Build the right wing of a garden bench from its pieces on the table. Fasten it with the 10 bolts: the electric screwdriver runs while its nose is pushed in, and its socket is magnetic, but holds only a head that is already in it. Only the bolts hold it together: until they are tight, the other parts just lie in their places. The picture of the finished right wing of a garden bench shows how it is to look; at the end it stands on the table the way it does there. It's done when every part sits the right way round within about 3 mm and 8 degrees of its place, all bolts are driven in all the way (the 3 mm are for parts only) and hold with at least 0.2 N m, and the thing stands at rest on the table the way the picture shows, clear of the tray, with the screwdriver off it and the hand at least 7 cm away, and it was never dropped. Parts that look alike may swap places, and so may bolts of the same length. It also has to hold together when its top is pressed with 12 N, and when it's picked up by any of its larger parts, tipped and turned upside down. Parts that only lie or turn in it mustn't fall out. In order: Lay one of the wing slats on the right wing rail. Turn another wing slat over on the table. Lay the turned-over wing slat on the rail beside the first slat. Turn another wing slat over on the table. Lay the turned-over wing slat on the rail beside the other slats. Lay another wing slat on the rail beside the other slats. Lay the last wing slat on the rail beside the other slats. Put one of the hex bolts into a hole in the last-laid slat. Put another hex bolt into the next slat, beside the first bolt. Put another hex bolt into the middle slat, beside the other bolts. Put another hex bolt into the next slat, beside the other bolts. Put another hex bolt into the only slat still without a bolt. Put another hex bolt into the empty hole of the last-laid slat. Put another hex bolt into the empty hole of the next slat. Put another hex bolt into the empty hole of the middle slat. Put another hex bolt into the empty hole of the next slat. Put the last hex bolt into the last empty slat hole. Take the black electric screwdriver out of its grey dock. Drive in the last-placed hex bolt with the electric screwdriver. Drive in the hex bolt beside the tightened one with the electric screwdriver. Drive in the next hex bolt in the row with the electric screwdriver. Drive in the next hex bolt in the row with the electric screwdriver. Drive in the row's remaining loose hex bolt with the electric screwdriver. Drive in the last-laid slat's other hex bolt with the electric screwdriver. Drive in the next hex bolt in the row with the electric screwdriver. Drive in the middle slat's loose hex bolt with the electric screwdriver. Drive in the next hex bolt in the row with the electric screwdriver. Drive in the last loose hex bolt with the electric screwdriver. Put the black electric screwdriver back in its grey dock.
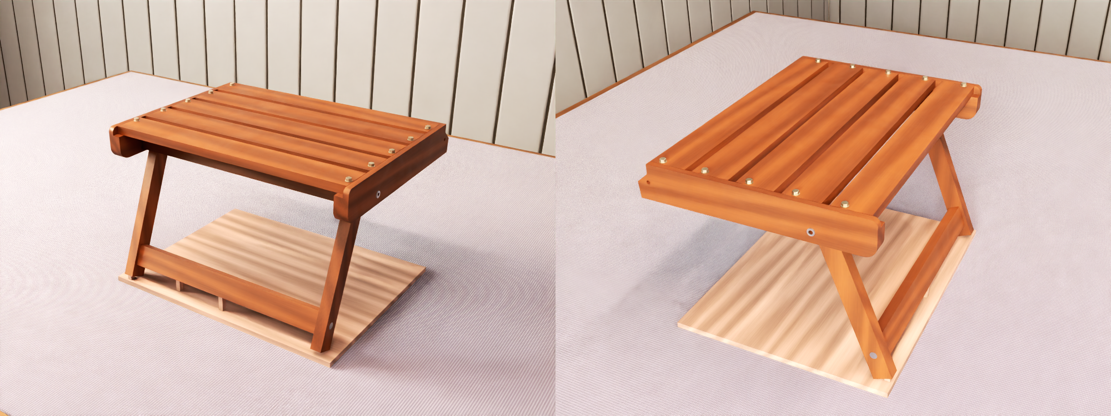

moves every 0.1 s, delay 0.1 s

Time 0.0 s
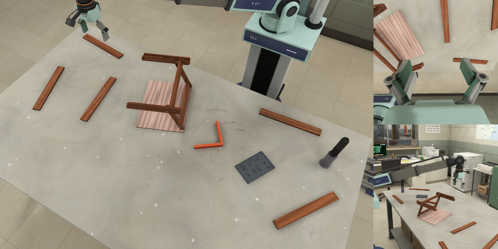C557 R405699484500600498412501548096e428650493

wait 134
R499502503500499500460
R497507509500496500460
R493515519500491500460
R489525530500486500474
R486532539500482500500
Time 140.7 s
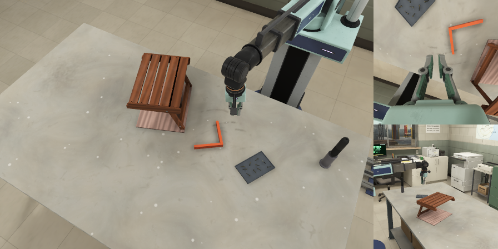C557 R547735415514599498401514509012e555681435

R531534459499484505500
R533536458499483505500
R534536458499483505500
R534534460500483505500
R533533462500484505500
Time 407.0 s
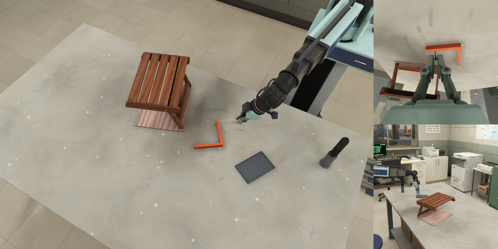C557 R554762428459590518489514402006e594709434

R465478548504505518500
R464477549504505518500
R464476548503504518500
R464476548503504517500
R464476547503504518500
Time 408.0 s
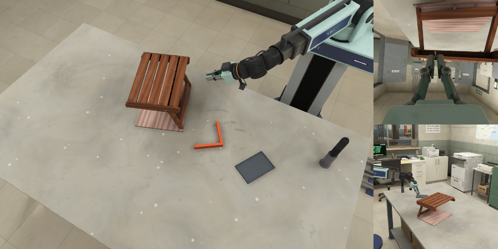C557 R521742472423555533467510406006e586707465

R462484548501502518500
R462486547501502518500
R463489545501502517500
R467495539501502515500
R473501532501501512500
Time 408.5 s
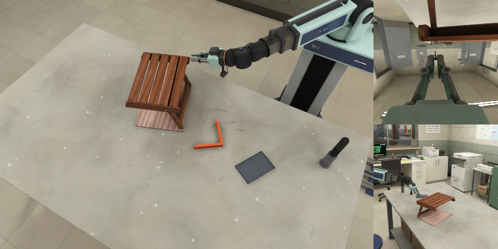C557 R506736491414535536462502407006e578712480

R482507521500500508500
R490511512500500504500
R496510505
hold
R500503500
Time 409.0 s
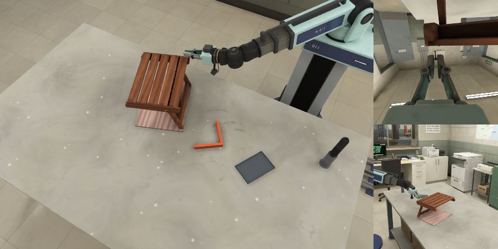C557 R498739501411524538461499408006e572719487

hold
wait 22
R500501500
R500503500
R500505500
R500505500
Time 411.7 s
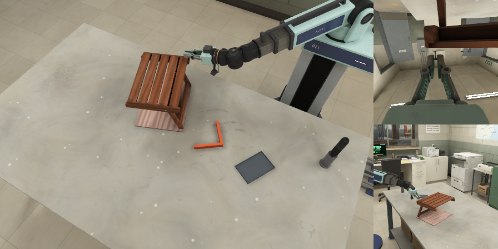C557 R498739501411524538461498408006e572720487

R500504500
hold
R499502501
R499502501
hold
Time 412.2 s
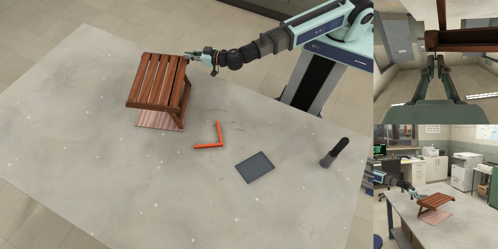C557 R498741501411524538461498408006e572721487

R500502501
R500503501
R500504501
R500503500
hold
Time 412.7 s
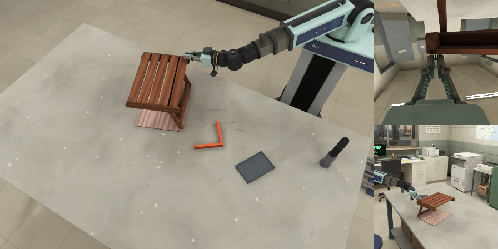C557 R498742501411524538461498408006e572722488

R499501500
hold
hold
hold
hold
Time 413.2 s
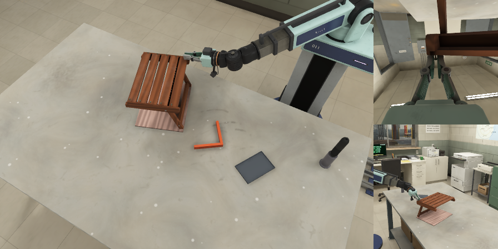C557 R498743501411524538461499408006e572722488

hold
hold
hold
R499500500500500501515
R499500500500500501506
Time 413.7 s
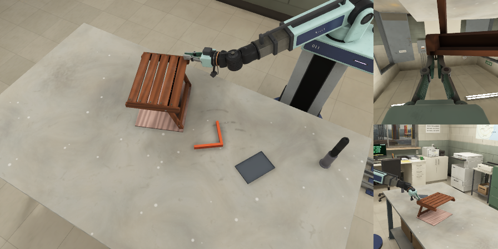C557 R498743501411524538461499408006e572722488

hold
hold
hold
hold
hold
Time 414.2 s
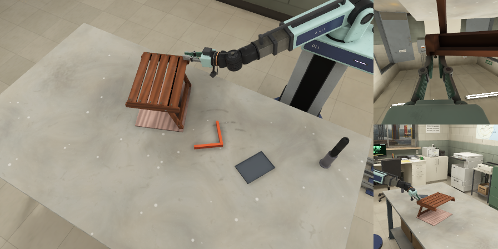C557 R498743501410524538461498408012e572723488

hold
hold
hold
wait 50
R501498500500500500538
R501490500
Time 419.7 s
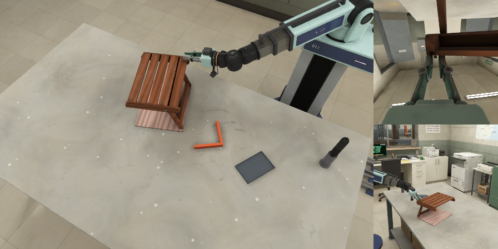C557 R498743501410524538461498408012e572723488

R506483495498501499500
R516480486494502497500
R528481476490503496500
R539485468486504495500
R545489464483505494500
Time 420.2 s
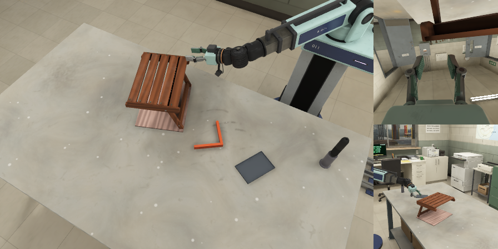C557 R504735496412530538458492409050e576715484

R548494462482506493500
R549496462482506493500
R550498460482507493500
R550499459483508493500
R550499459483509493500
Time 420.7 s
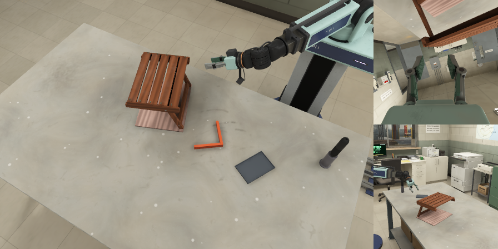C557 R527733478420549535448473419050e592703473

R550499460483509492500
R550500461483509492500
R551501462484510492500
R550500462484511493500
R550499462484511493500
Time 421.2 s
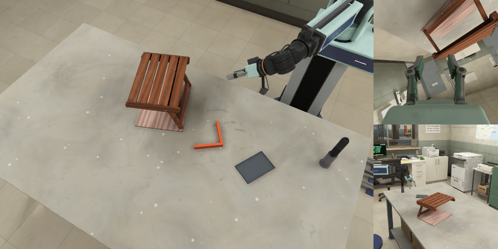C557 R550732460431566531434462435050e606695460

R551499462485511492500
R552500462485512492500
R552500462485512492500
R551499463486513492500
R551498463486513491500
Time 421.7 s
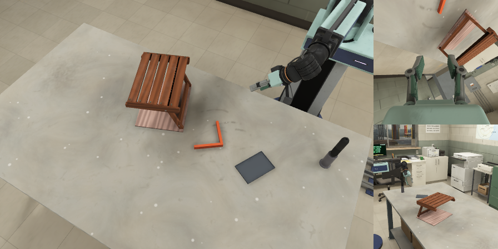C557 R573732443445580525420458458050e618688449

R552497463487513491500
R552496463487513491500
R552496463487514491500
R552497462488515491500
R553497462489515491500
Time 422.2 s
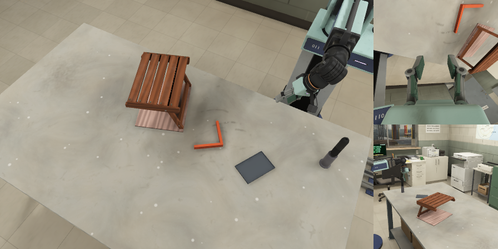C557 R597730426461590518408463483050e630682439

R553497462489515490500
R553496462489515490500
R553496461490515490500
R553498461490515489500
R553500461491515489500
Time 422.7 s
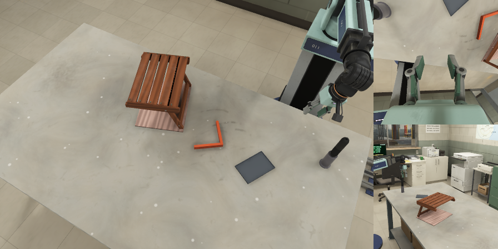C557 R621728409478597510403477510050e641677428

R553501461492516489500
R552502462493516489500
R547505465494514490500
R538511471495512491500
R528515479496509493500
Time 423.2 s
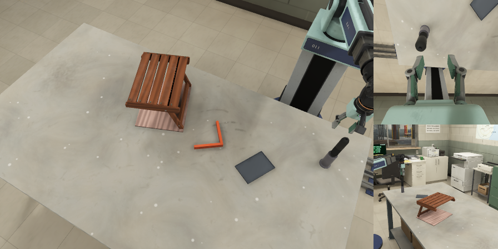C557 R644729393495600503406494533050e652676416

R515517488
R506514495
R501509499499501499500
hold
hold
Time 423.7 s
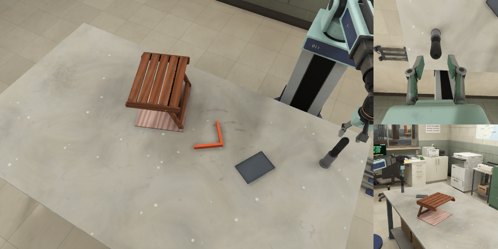C557 R650735389500600500408500539050e655680413

hold
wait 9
R500502500
R500509500
R500518501
R500529501
